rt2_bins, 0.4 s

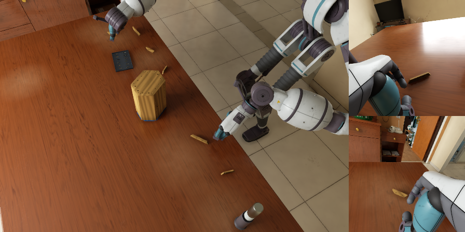R 858 -442 57, 26 -16 -95, -52 -85 0, 10, tips 24 36 133, 26 80 135, 9 54 92. L 595 331 42, 21 -26 -94, -80 -60 -1, 10, tips 24 -37 133, 26 -80 135, 8 -54 92. Base. Camera 994 772 1008, -21 -51 -83, -92 38 1

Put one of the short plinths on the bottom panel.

0 131 118 118 124 125 118 232 128 128 128 128 128 128 128 128 128 128 128 128 128 128 128 231 128 128 128 128 128 128 128 128 128 128 128 128
